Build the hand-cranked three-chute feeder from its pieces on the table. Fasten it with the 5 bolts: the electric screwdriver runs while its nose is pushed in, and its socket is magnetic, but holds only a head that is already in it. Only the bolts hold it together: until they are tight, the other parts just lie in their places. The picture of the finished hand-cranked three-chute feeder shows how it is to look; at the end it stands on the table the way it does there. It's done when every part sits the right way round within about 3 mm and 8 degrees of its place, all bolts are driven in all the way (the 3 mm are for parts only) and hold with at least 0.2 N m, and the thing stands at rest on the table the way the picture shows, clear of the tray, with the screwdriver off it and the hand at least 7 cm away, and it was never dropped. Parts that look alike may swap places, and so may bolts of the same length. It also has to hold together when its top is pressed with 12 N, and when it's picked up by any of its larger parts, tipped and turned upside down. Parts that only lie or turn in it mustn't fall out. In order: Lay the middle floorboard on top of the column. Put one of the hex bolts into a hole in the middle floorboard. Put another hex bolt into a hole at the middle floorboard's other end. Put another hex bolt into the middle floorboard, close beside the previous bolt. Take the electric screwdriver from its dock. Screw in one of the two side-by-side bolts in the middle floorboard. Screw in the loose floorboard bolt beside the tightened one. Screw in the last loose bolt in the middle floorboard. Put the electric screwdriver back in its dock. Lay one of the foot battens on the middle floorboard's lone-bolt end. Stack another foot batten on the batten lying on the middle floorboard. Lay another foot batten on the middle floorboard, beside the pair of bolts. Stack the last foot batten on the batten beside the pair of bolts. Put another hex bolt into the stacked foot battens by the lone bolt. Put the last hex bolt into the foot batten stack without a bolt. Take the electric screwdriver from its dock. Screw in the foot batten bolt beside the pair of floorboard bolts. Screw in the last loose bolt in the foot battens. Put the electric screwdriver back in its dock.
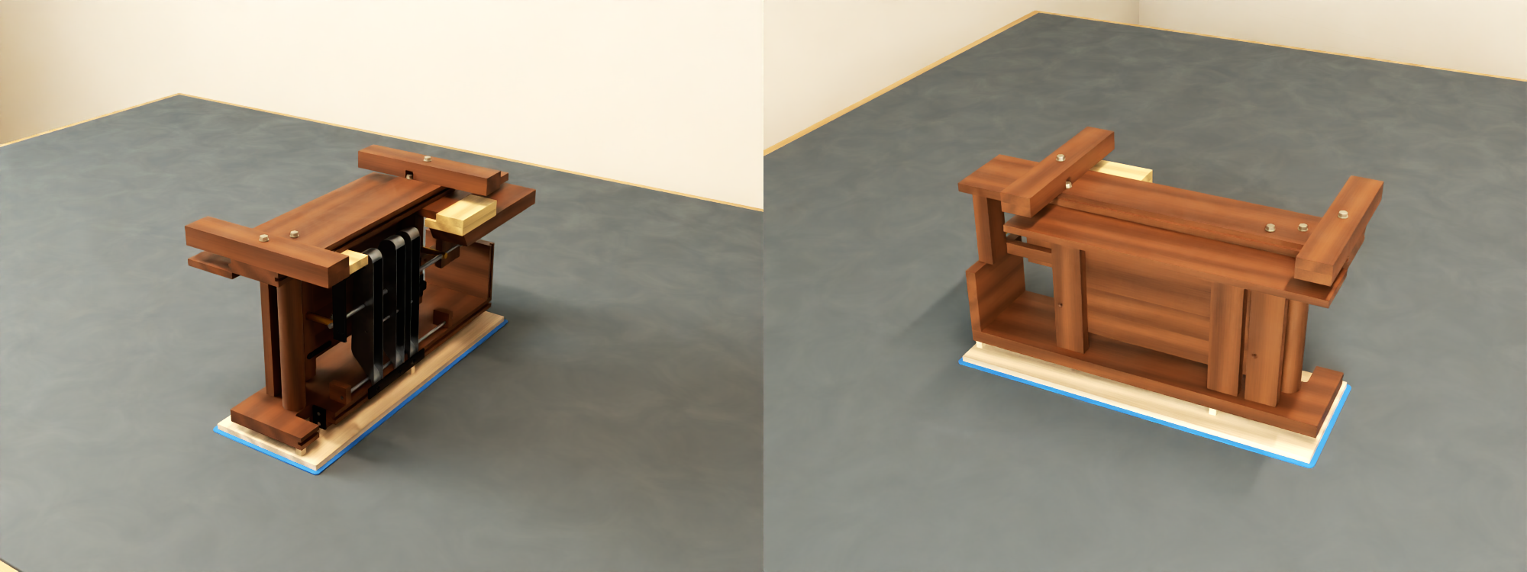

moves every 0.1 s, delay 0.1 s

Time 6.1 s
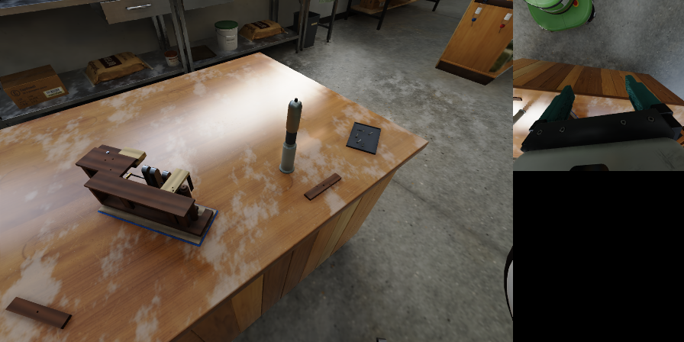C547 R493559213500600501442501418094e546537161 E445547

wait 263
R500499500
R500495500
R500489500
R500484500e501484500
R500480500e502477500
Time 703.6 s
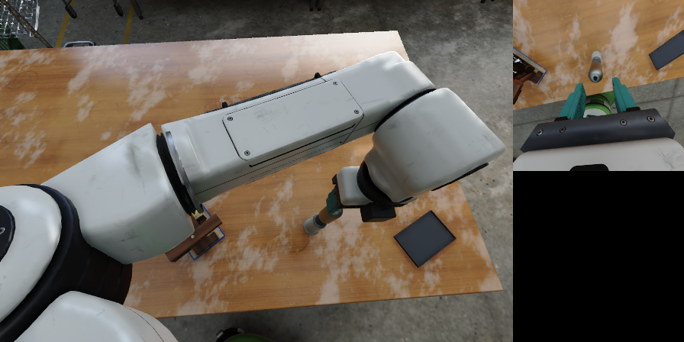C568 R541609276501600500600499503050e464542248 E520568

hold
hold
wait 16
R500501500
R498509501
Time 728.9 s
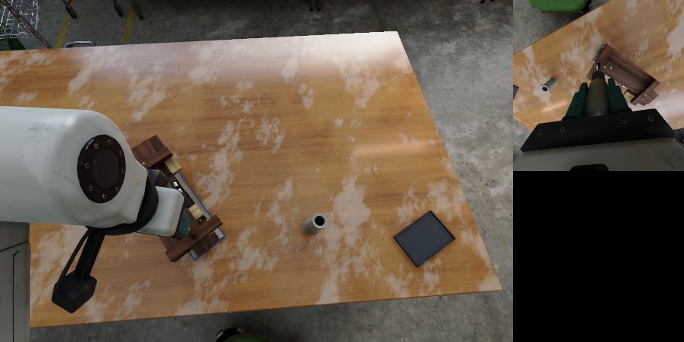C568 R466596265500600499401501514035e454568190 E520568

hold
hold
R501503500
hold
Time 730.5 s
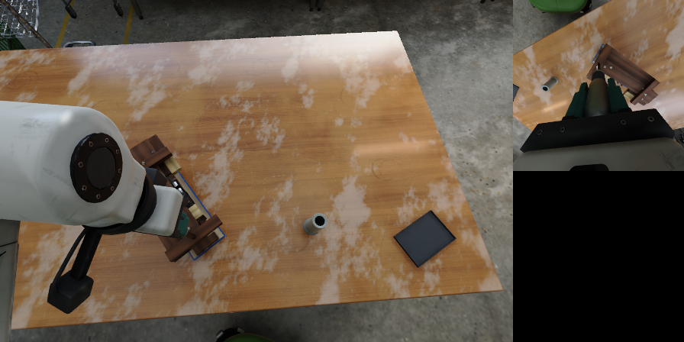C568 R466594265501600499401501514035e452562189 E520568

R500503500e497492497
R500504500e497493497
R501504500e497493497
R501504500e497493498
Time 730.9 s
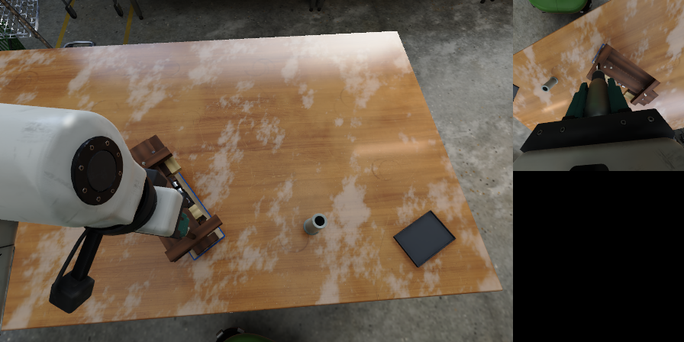C568 R466595265501600499401501514035e450559188 E520568

hold
hold
hold
hold
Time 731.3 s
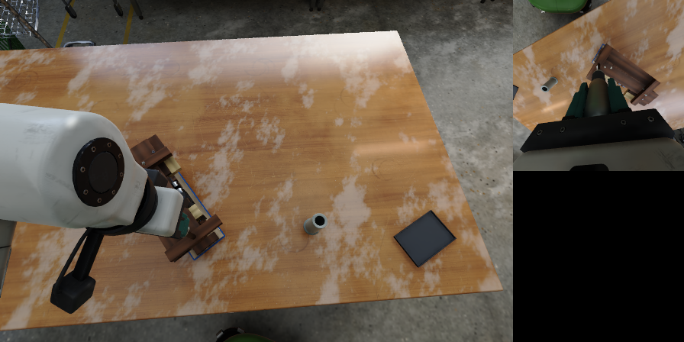C568 R466595265500600499401501514035e449556187 E520568

hold
hold
hold
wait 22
R501499500e498493499
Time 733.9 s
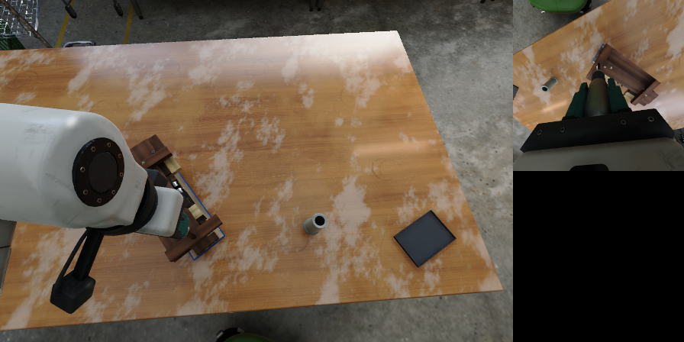C568 R466595265500600499401501514035e449556187 E520568

R500490500e494481499
R499483502e492473501
R496482506e491469504
R490485513e491467509
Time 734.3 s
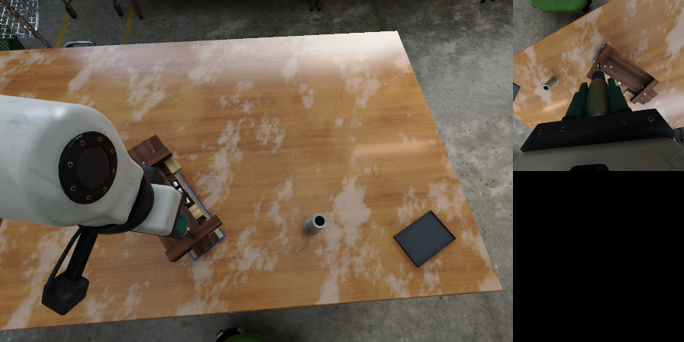C568 R466592265501600499401501514035e447550187 E520568

R484490520e493467514
R478492528
R473492536501500500500e498485529
R470494541
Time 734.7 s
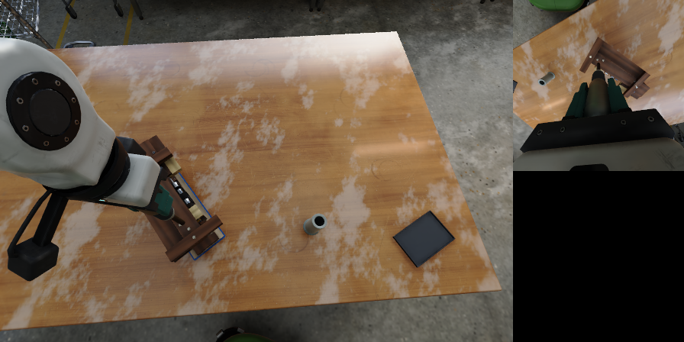C568 R459588274501600499401501514035e444539194 E520568

R469495542
R470496541
R471497539501500501500e506492536
R473498536
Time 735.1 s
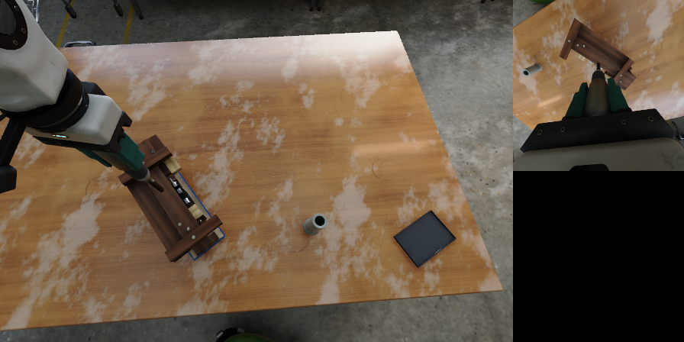C568 R446586291501600500401502514035e445534209 E520568

R475498533501500500500
R479499529
R483499523
R488501515501500501500
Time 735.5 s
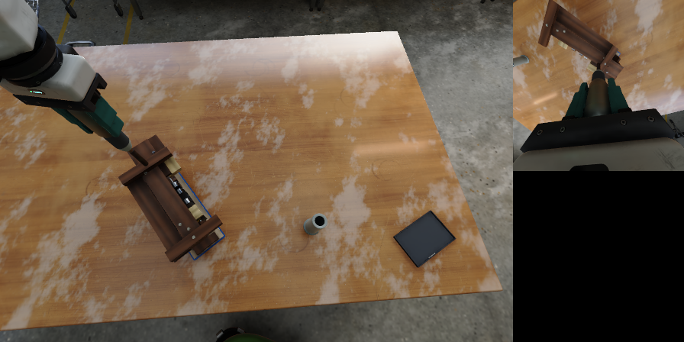C568 R437586304502600500401502514035e449532224 E520568

R493504508
R497504503
R499502501
hold
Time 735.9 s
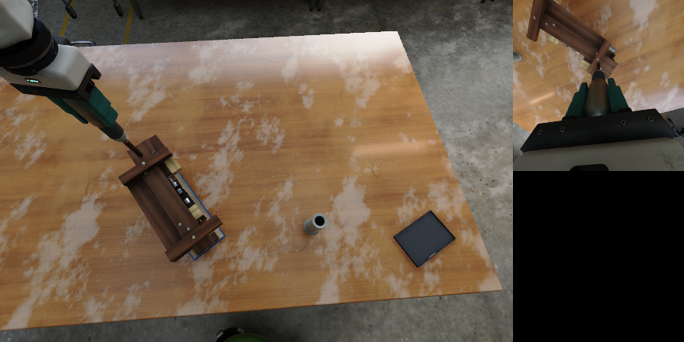C568 R432587309501600501401501514035e451532229 E520568

hold
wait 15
R500499499
R500502497
R500505495
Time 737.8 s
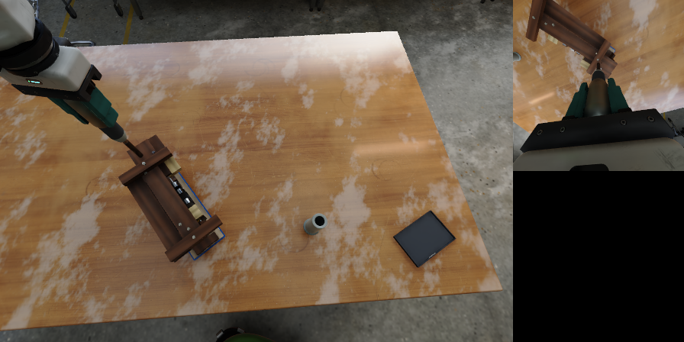C568 R432588309501600501401501514035e451532229 E520568

R499507494e498502494
R499507493
R500505496
R501502499
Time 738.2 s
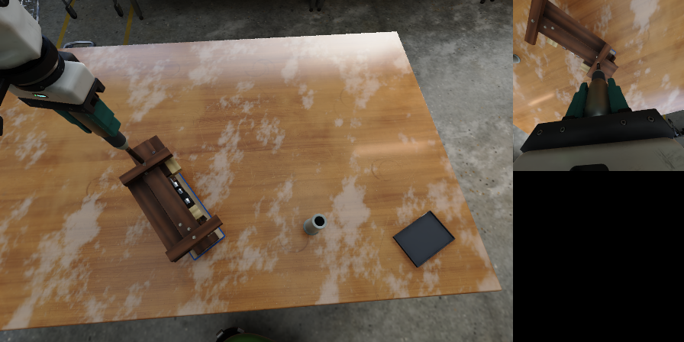C568 R432591307501600501401501514035e450534226 E520568

R500500500
hold
hold
R500499500
R500500500
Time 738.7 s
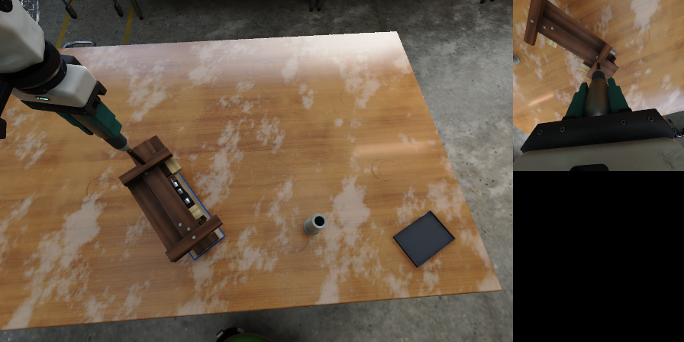C568 R432593307501600501401501514035e450535226 E520568

hold
R501500500
hold
R500500499
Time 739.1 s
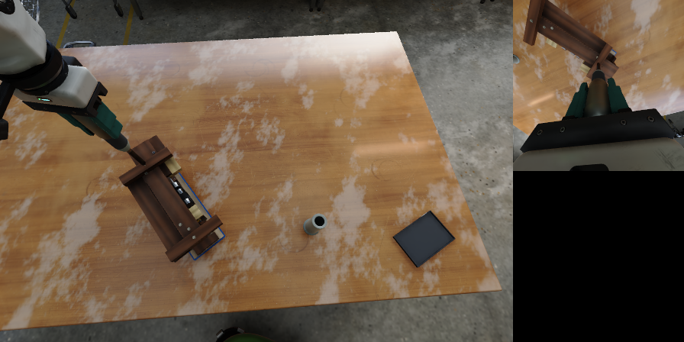C568 R432593307501600501401501514035e450535226 E520568

hold
hold
hold
R500499500
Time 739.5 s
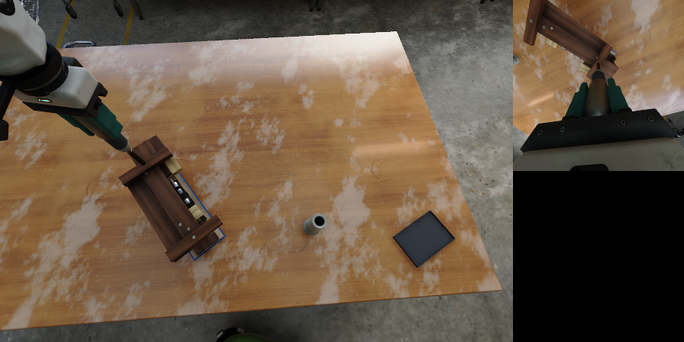C568 R432593307501600501401501514035e450535226 E520568

hold
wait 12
R500500500
R500502500
R501504500
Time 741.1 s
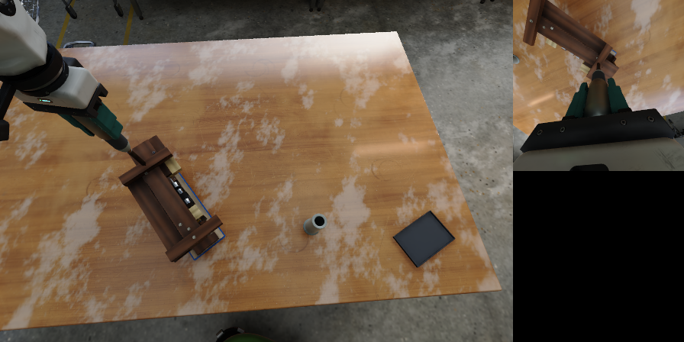C568 R432593307501600501401501514035e450536226 E520568

R501507499
R501507499
hold
R500504500
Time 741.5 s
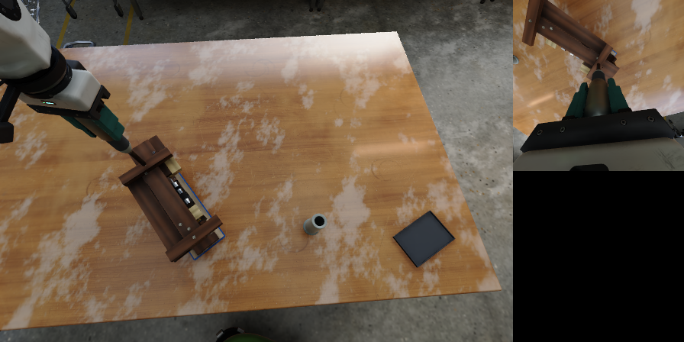C568 R432595307501600501401501514035e450536226 E520568

R500505500
hold
R500505500
R500505500
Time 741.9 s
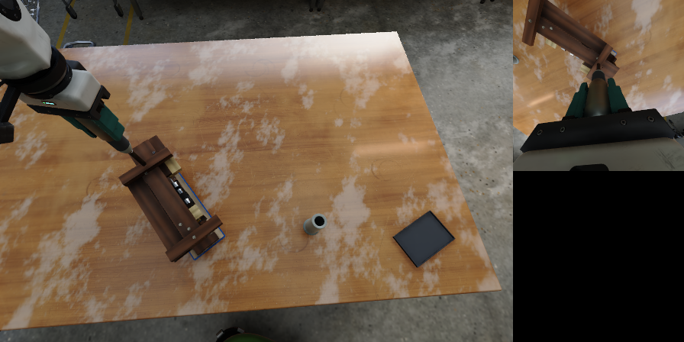C568 R432595307501600501401501514035e450536226 E520568

hold
R500505499
R500506499
hold
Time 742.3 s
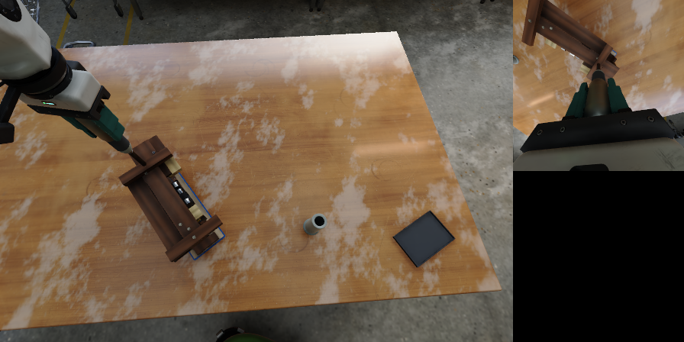C568 R432595307501600501401501514035e450537226 E520568

R501505500
hold
R500506500
hold
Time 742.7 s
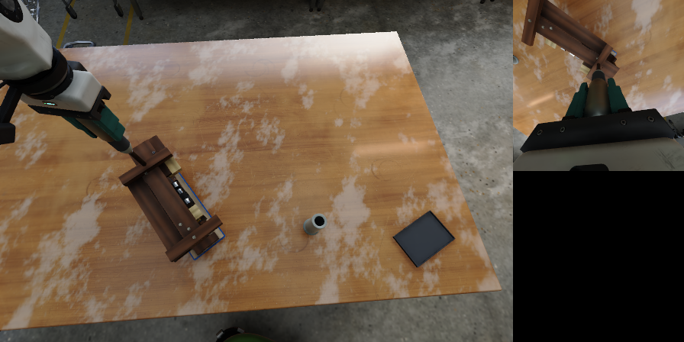C568 R432595307501600501401501514035e450537226 E520568

hold
hold
hold
hold
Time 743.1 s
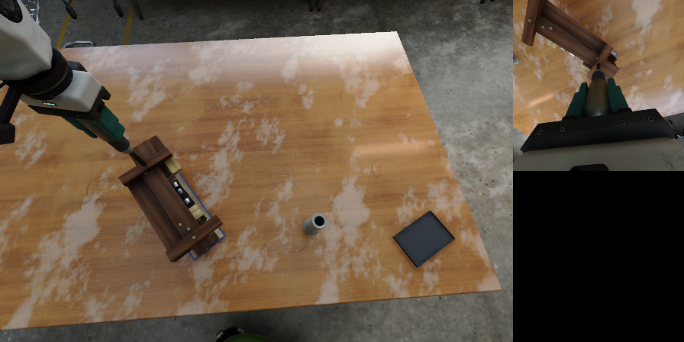C568 R432595307501600501401501514035e450537226 E520568

hold
R501506500
hold
hold
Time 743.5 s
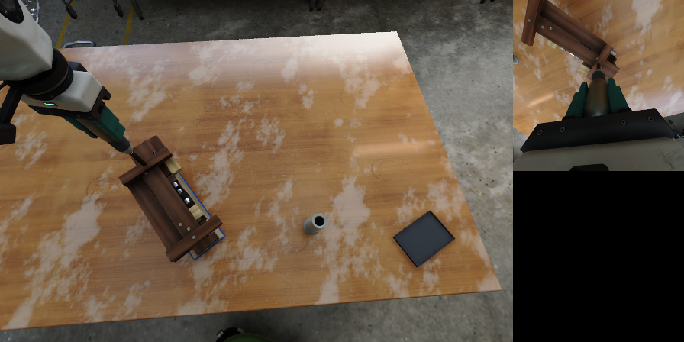C568 R432595307501600501401501514035e450537226 E520568

hold
hold
R500506499
hold
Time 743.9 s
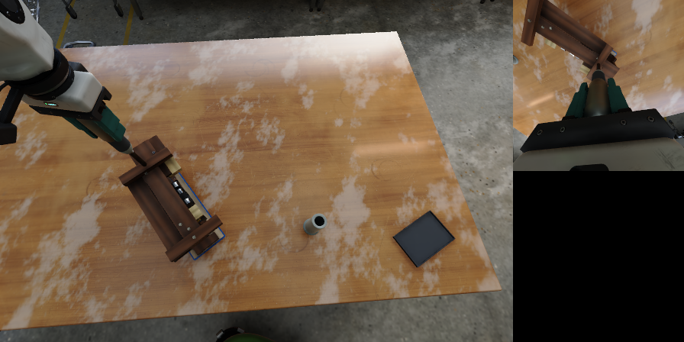C568 R432596307501600501401501514035e450537226 E520568

hold
hold
R500506500
hold
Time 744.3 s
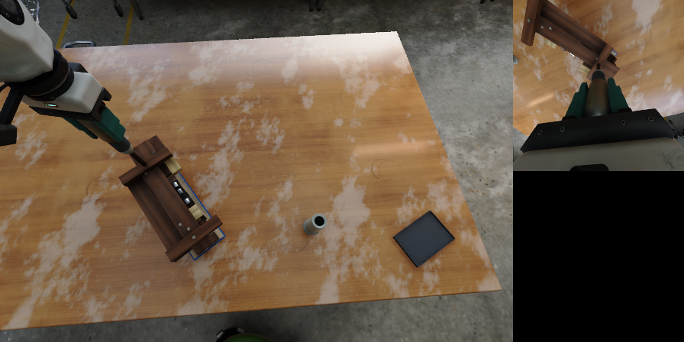C568 R432596307501600501401501514035e450537226 E520568

hold
hold
hold
R501506500
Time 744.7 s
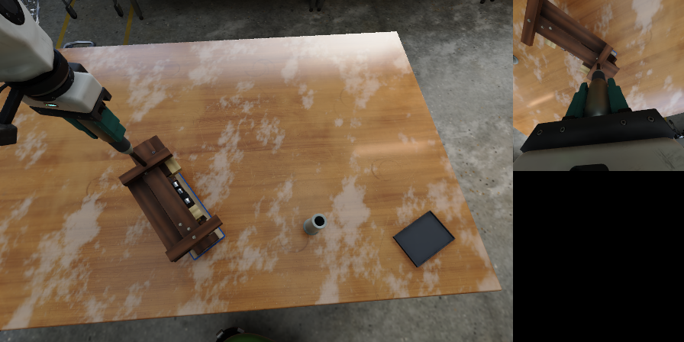C568 R432596307501600501401501514035e450537226 E520568

hold
hold
R500506499
hold
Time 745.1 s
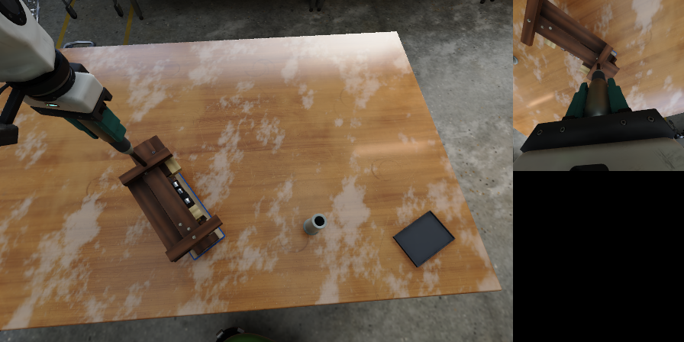C568 R432596307501600501401501514035e450537226 E520568

hold
R500506500
hold
hold
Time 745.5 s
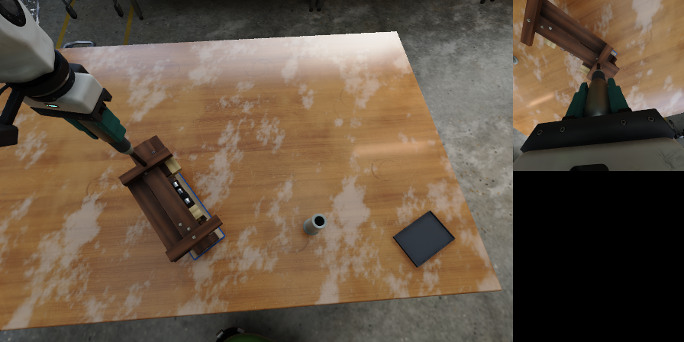C568 R432596307501600501401501514035e450537226 E520568

hold
hold
R500506500
hold
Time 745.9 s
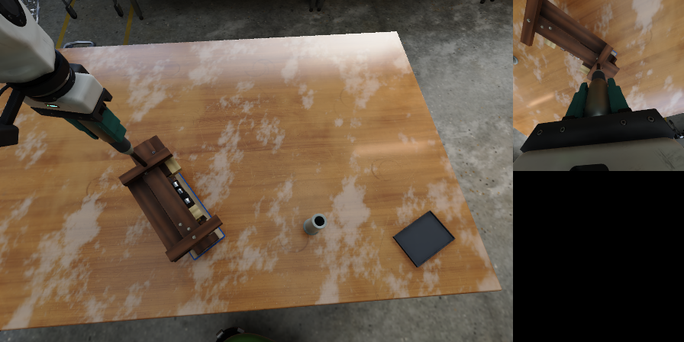C568 R432596307501600501401501514035e450537226 E520568

hold
R501506499
hold
R500506499
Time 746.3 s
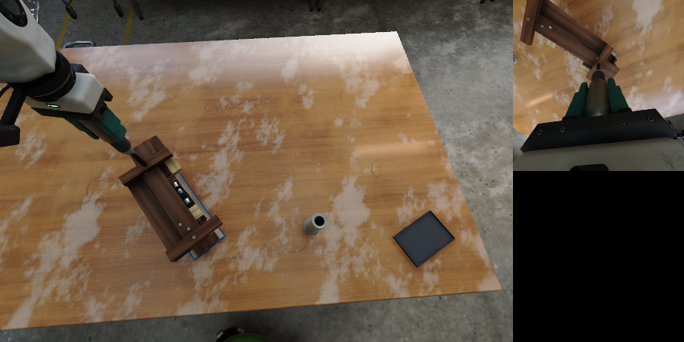C568 R432596307501600501401501513035e450537226 E520568

hold
hold
Re544602525
hold
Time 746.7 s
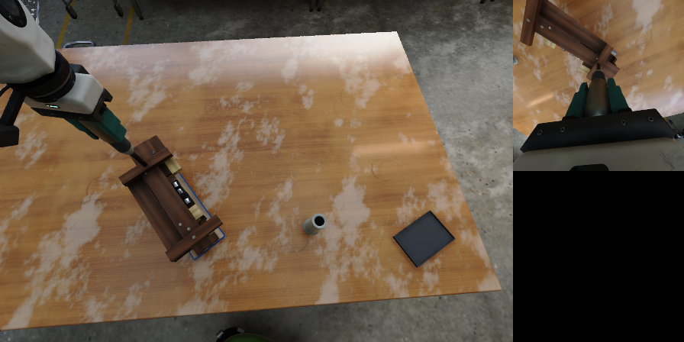C568 R432596307501600501401501515034e450537226 E520568

hold
hold
hold
R497505490
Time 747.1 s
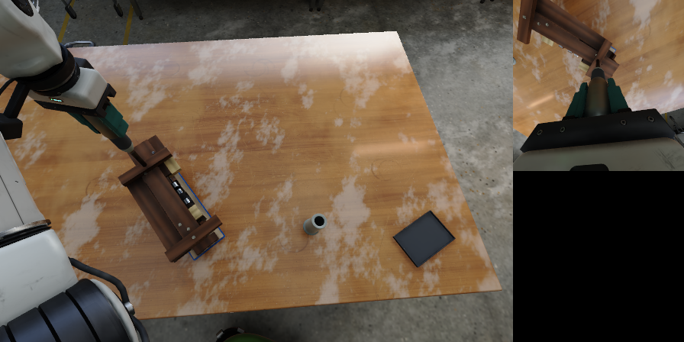C568 R432596308501600504401500515034e460560233 E520568

R500502496e497493502
R500501497
R500501496e495491500
hold
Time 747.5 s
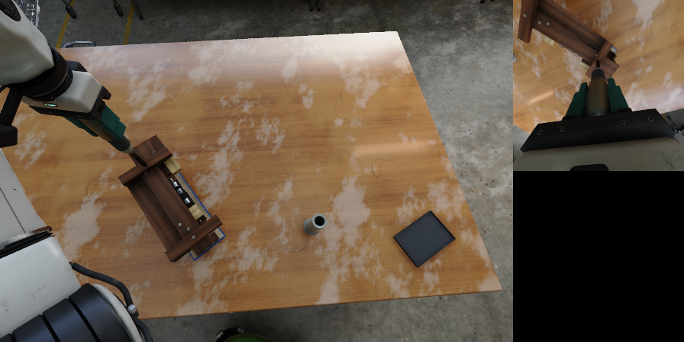C568 R432595308501600505401501515035e460562231 E520568

Re497493500
R500504496
R499505496e498494501
R499507496
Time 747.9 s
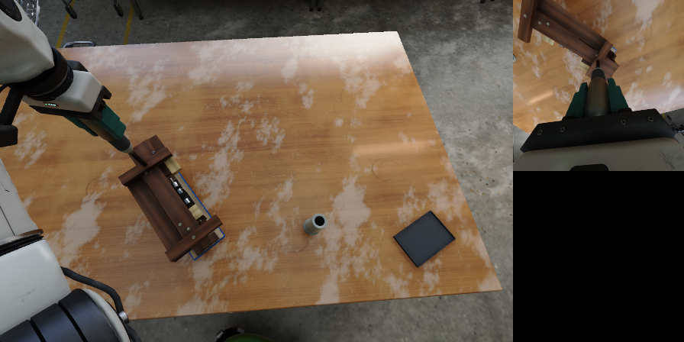C568 R432595308501600505401500515035e459560230 E520568

R499507496
hold
R500506496
hold
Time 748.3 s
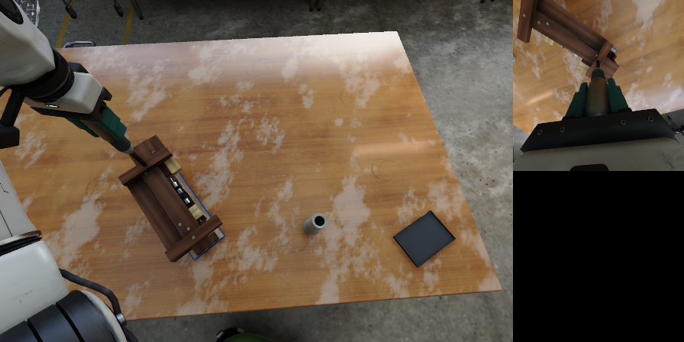C568 R432596308501600505401501515035e459559230 E520568

hold
hold
hold
hold
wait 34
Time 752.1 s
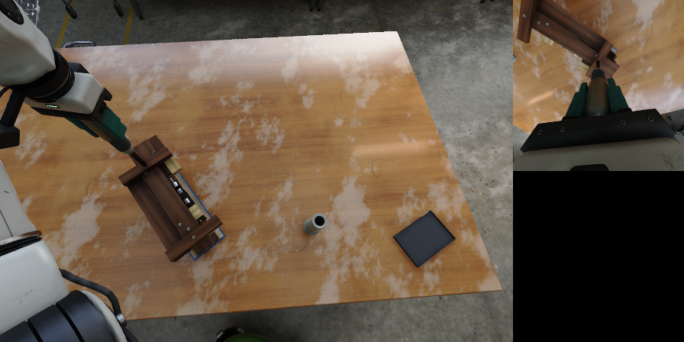C568 R432596308501600505401501515035e459560230 E520568

hold
hold
hold
hold
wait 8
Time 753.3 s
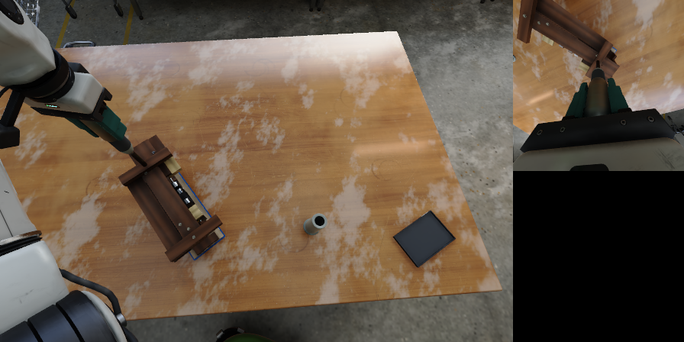C568 R432596308501600505401501515035e459560230 E520568

hold
hold
hold
hold
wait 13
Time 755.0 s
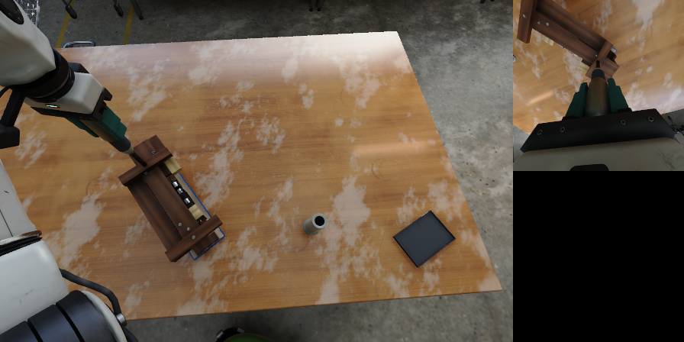C568 R432596308501600504401501515035e459559230 E520568

hold
hold
hold
hold
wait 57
